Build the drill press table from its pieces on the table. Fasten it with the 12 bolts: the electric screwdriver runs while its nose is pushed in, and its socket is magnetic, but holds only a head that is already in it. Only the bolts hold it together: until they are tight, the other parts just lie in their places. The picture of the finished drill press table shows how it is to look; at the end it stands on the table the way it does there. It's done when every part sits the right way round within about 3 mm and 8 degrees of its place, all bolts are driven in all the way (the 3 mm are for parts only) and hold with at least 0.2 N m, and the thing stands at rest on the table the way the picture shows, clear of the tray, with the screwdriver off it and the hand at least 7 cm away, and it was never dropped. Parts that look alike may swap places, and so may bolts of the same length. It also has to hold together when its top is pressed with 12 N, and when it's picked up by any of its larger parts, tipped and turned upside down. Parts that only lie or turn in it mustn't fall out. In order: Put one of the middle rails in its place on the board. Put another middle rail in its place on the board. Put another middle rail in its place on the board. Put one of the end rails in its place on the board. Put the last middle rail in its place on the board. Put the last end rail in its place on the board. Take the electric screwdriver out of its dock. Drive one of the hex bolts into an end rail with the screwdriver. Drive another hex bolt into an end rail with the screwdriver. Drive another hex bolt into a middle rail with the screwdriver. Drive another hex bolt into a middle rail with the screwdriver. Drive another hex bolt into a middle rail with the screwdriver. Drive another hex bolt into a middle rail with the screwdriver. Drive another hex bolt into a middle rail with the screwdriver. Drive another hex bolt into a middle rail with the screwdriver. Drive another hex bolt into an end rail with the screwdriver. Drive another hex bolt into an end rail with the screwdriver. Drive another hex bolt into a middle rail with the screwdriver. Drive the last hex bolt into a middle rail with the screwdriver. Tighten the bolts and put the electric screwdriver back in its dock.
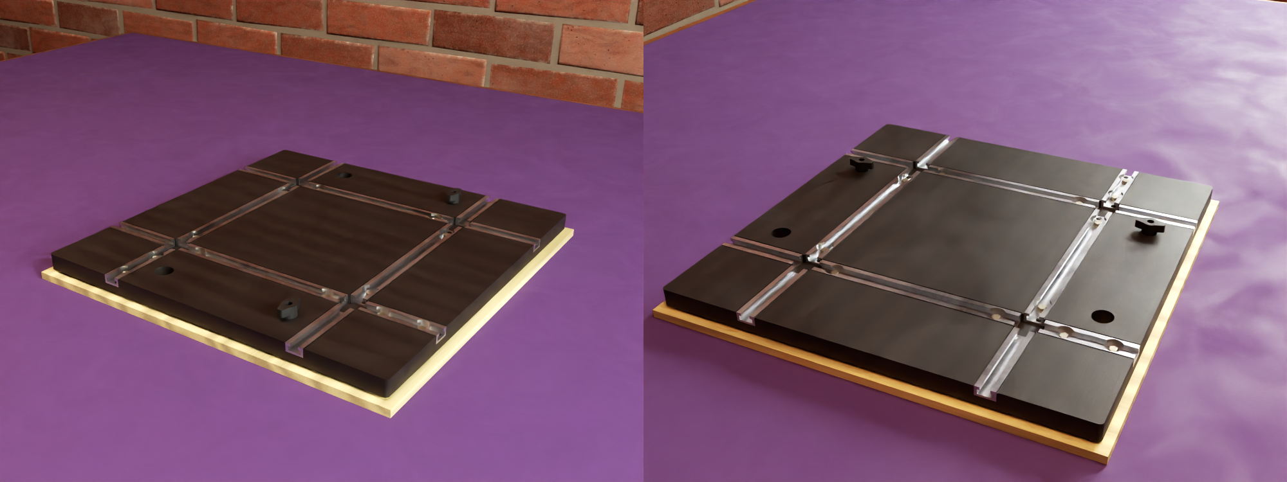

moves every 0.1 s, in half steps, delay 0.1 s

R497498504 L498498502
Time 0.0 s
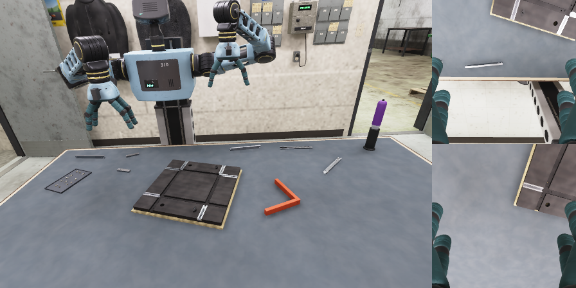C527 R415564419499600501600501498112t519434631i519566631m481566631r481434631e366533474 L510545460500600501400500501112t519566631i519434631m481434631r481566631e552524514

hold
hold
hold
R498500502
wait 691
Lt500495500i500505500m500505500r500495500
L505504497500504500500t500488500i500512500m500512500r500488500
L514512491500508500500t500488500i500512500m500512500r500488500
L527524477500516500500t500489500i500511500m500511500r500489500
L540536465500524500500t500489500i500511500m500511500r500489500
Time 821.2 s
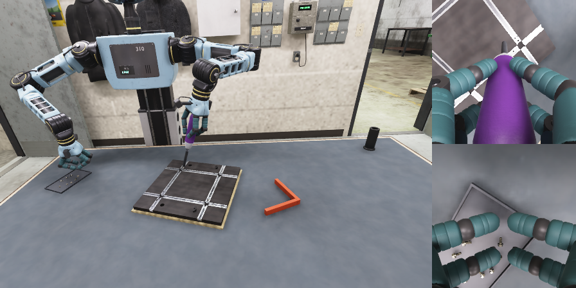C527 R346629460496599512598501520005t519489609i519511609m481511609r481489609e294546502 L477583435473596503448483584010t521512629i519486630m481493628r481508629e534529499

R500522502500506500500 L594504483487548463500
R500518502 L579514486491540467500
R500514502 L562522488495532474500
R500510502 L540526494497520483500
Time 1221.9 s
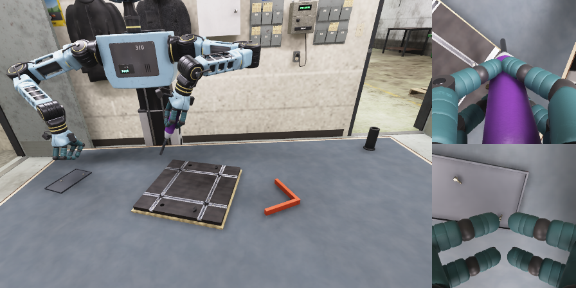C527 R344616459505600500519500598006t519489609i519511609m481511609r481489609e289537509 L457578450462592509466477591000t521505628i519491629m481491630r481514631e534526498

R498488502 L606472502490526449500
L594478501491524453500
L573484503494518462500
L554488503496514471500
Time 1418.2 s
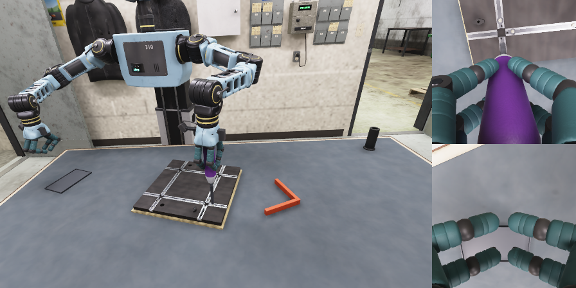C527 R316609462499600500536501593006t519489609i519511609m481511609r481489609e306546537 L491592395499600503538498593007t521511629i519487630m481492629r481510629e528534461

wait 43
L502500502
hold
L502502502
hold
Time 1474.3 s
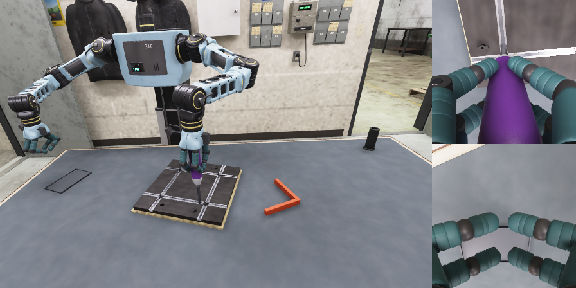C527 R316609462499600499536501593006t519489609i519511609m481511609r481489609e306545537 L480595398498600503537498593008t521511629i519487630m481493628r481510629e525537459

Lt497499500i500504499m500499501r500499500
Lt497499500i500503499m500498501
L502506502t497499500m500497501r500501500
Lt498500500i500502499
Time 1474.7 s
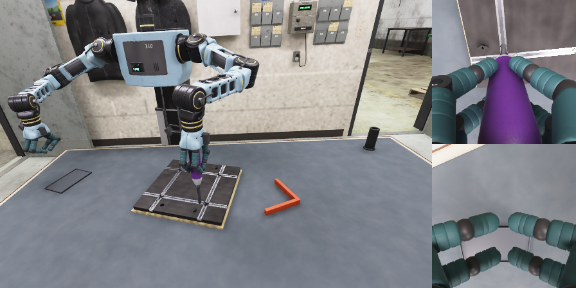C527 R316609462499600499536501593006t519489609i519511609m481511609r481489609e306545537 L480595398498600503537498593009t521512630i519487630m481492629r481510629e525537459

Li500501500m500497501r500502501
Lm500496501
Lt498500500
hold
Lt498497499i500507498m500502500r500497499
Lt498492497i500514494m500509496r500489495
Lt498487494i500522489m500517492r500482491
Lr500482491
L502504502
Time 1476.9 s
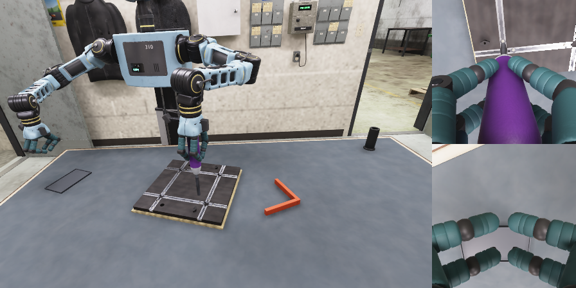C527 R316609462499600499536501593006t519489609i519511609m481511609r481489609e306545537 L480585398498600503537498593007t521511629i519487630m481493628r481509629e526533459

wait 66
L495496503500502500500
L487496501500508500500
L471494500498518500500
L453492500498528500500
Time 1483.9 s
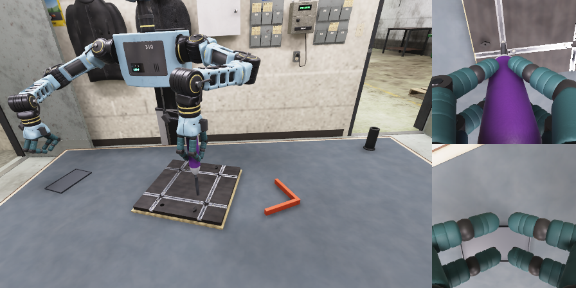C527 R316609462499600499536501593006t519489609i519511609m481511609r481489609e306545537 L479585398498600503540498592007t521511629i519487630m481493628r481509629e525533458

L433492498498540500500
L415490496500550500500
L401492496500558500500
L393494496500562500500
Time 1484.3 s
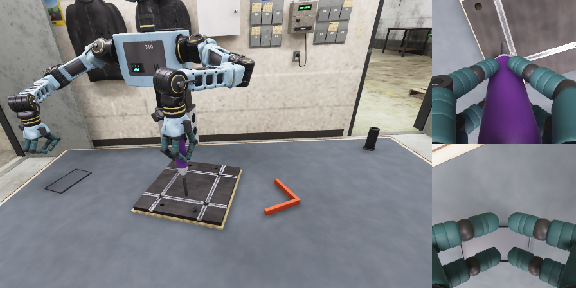C527 R316609462499600500536501593006t519489609i519511609m481511609r481489609e306546537 L468584397499600503560498580007t521511629i519488630m481493628r481509629e519534454

L391498493498564502500e418498460
L397504495500562502500
L409512497500554502500
L427520499500544500500
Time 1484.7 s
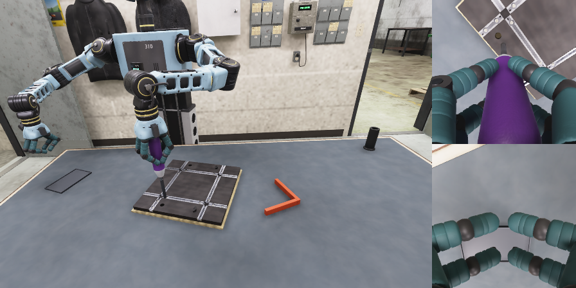C527 R316609462499600500536501593006t519489609i519511609m481511609r481489609e306545537 L450585396500600503584498554007t521511629i519488630m481493628r481509629e507534448

L447524501498534500500
L469526502498522502500
L485526501
L494520501
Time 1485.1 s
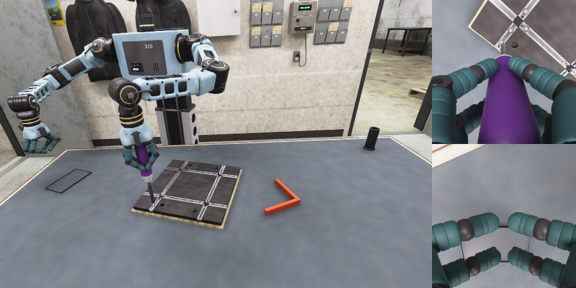C527 R316609462499600499536501593006t519489609i519511609m481511609r481489609e306545537 L441589396500600503593498537007t521511629i519488630m481493628r481509629e498536446

L500514502
L502506502500500500500
L502500502
hold
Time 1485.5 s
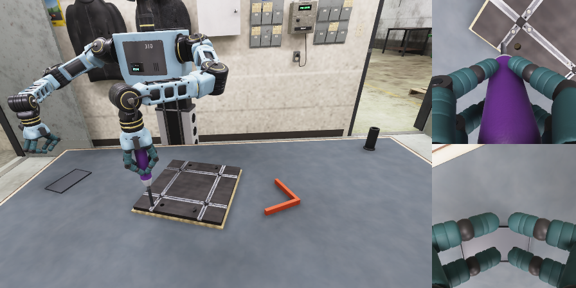C527 R316609462499600499536501593006t519489609i519511609m481511609r481489609e306545537 L441592396500600503593499536007t521511629i519488630m481493628r481509629e497537446

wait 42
L502498502
L502502502
L502504502
L502504502
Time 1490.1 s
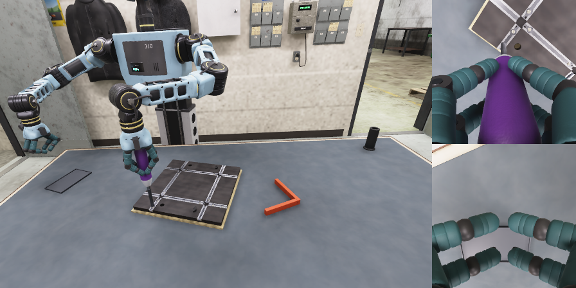C527 R316609462499600499536501593006t519489609i519511609m481511609r481489609e306545537 L441592396500600503593499536007t521511629i519488630m481493628r481509629e497537446

L502504502
L501504504
L501504504
L502504502
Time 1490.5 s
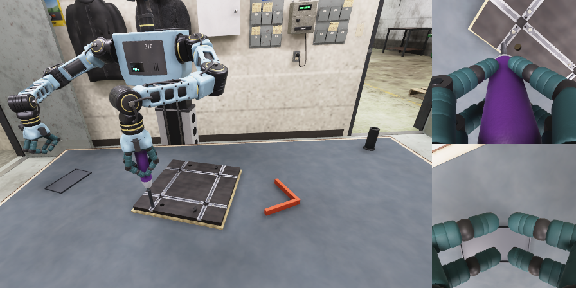C527 R316609462499600499536501593006t519489609i519511609m481511609r481489609e306545537 L441594396500600503593499536007t521511629i519488630m481493628r481509629e497538446

L502506502
L502506502
L502508502
L502510502
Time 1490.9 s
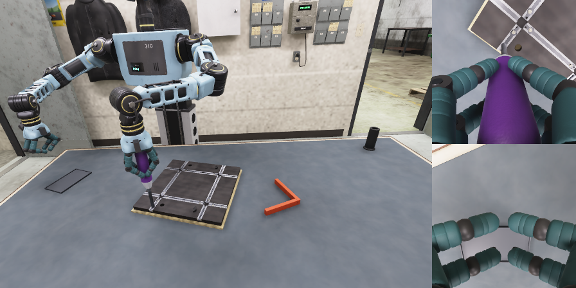C527 R316609462499600499536501593006t519489609i519511609m481511609r481489609e306545537 L441594396500600503593499536007t521511629i519488630m481494628r481509629e497538446

L502510502
hold
hold
hold
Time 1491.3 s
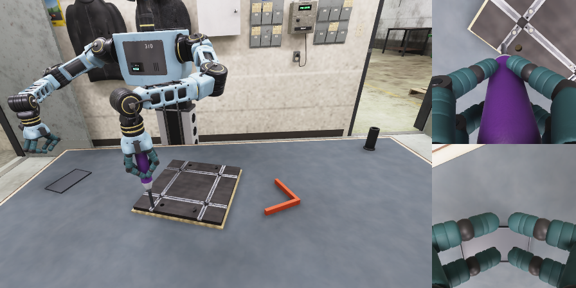C527 R316609462499600499536501593006t519489609i519511609m481511609r481489609e306545537 L441595396500600503593499537007t522510629i519487630m481494628r481510629e497538446

L504506503
hold
hold
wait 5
Lt497491496i500517492m500510494r500486493
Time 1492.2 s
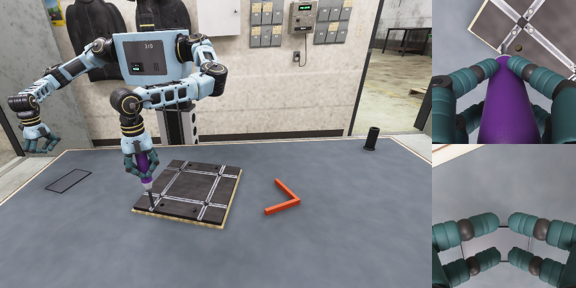C527 R316609462499600499536501593006t519489609i519511609m481511609r481489609e306545537 L441595396500600503593499536007t522510629i519487630m481494628r481510629e497538446

Lt497494498i500512495m500505497r500491496
Lt497497499i500509497m500502499r500495498
Lt497498499i500506498m500500501r500497499
Lt497499500i500504499m500499501r500499500
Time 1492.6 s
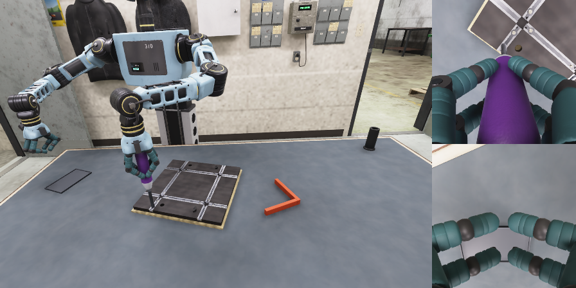C527 R316609462499600499536501593006t519489609i519511609m481511609r481489609e306545537 L441595396500600503593499536008t521511630i519487630m481493628r481510629e497538446

Lt497499500i500503499m500498501r500500501
Lt497499500m500497501r500501501
Lt498500500i500502499
Lm500497501r500502500
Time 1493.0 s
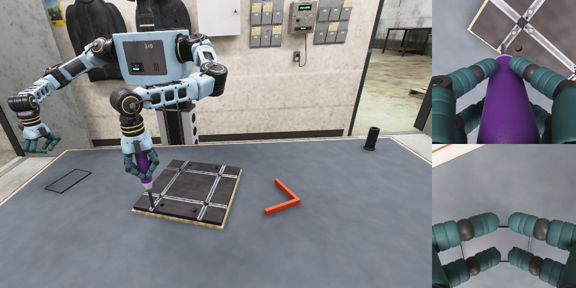C527 R316609462499600499536501593006t519489609i519511609m481511609r481489609e306545537 L441595396500600503593499536010t521512630i519486630m481491629r481510629e497538446

Li500501499m500496501
Li500501500r500502501
hold
Lr500503501
Lt498496499i500507498m500502500r500497499
Lt498491497i500515494m500510496r500489495
Lt498487494i500522489m500517492r500482491
hold
L504504501
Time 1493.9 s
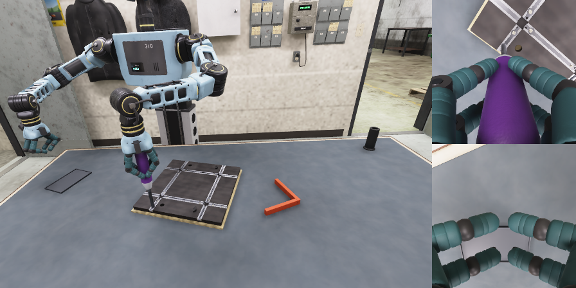C527 R316609462499600499536501593006t519489609i519511609m481511609r481489609e306545537 L441595396500600503593499536007t521511630i519487630m481493628r481509629e497538446

L504500503m500515492
L504490503
L503480505
L502468502
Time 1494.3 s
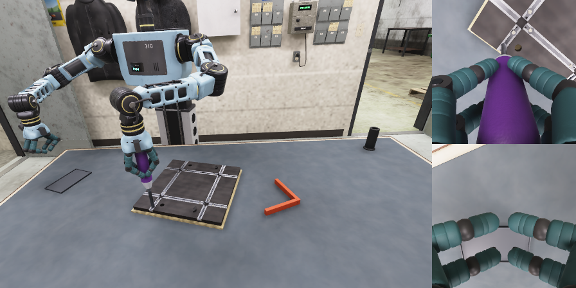C527 R316609462499600499536501593006t519489609i519511609m481511609r481489609e306545537 L441594396500600503593499536007t521511629i519487630m481493628r481509629e497538446

L502452502
L501448504
L501454504
L502468502
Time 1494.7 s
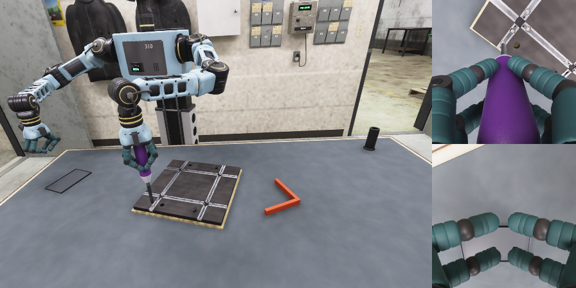C527 R316609462499600499536501593006t519489609i519511609m481511609r481489609e306545537 L441588396500600503593499536007t521511629i519487630m481493628r481509629e497536446

hold
hold
hold
hold
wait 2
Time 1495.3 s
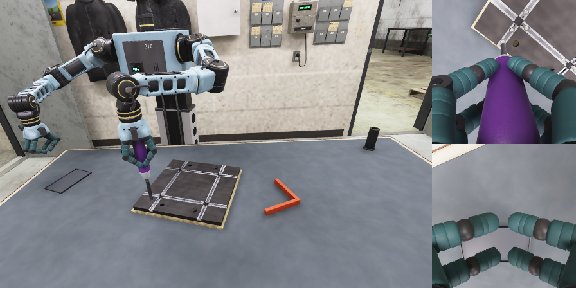C527 R316609462499600499536501593006t519489609i519511609m481511609r481489609e306545537 L441585396500600503593499536007t521511629i519487630m481493628r481509629e497535445

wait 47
L501496504500506500500
L501496506500512500500
L502494509500524500500
L503494513500536500500
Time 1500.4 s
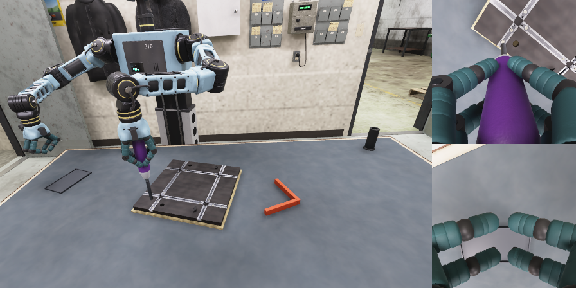C527 R316609462499600499536501593006t519489609i519511609m481511609r481489609e306545537 L441585396500600503594499534007t521511629i519487630m481493628r481509629e498535445

L505494515500550500500e510492500
L504496519500562500500
L506496522500570500500
L507498524500574500500
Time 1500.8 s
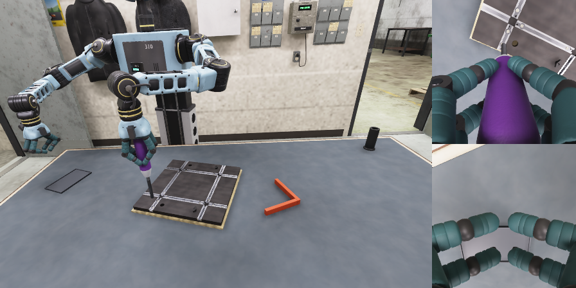C527 R316609462499600499536501593006t519489609i519511609m481511609r481489609e306545537 L441585398501600503600499509007t521511629i519487630m481493628r481509629e499534445

L507500524500574500500
L507504524502570500500
L506510520502562500500
L505518517502552500500
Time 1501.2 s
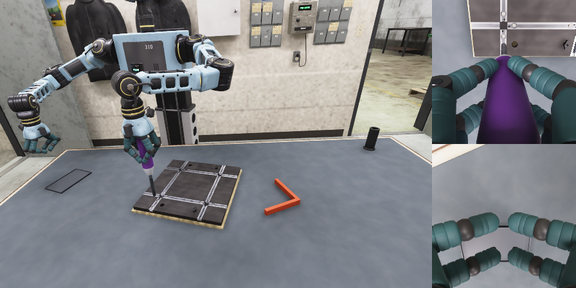C527 R316609462499600499536501593006t519489609i519511609m481511609r481489609e306545537 L443585402502600502594499467007t521511629i519487630m481493628r481509629e502534446

L505524513500536500500
L504526509500524500500
L503522505
L502518502
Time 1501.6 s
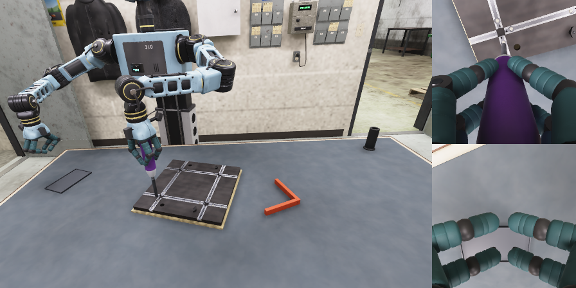C527 R316609462499600499536501593006t519489609i519511609m481511609r481489609e306545537 L443589404502600502584499445007t521511629i519487630m481493628r481509629e504536447

L502510502
hold
hold
hold
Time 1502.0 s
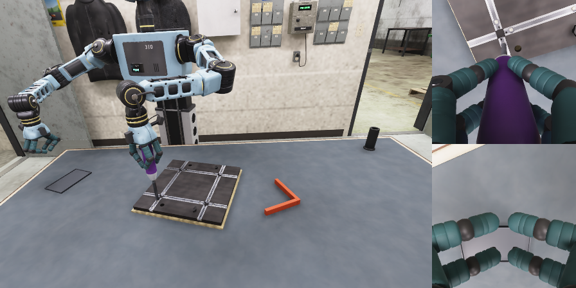C527 R316609462499600499536501593006t519489609i519511609m481511609r481489609e306545537 L443592404502600502582499443007t521511629i519487630m481493628r481509629e504537447

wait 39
L502498502
L502500502
L504502503
L502504502
L502504502
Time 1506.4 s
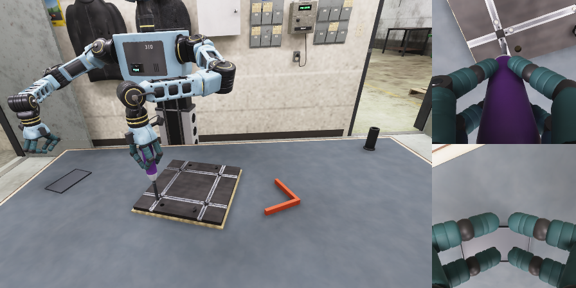C527 R316609462499600499536501593006t519489609i519511609m481511609r481489609e306545537 L444593404502600502582499443007t521511629i519487630m481493628r481509629e504537447

L502504502
hold
L502502502
L502504502
